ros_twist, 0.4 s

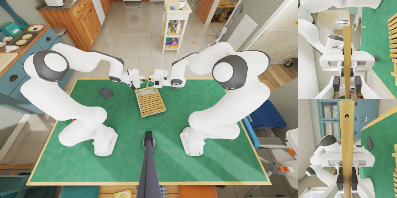R 483 -13 1010, 18 98 0, 0 0 -100, 15. L 465 46 1010, -18 -98 0, 0 0 -100, 27. Head 0 60. Camera -93 0 1656, 50 0 -87, 0 -100 0

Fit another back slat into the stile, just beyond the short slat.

right_twist: {linear: {x: 0.000, y: 0.000, z: 0.000}, angular: {x: 0.00, y: 0.00, z: 0.00}}
right_gripper: {position: 0.000}
left_twist: {linear: {x: -0.006, y: -0.042, z: 0.000}, angular: {x: -0.02, y: 0.00, z: 0.02}}
left_gripper: {position: 0.027}
head: {pan: 0.00, tilt: 0.00}
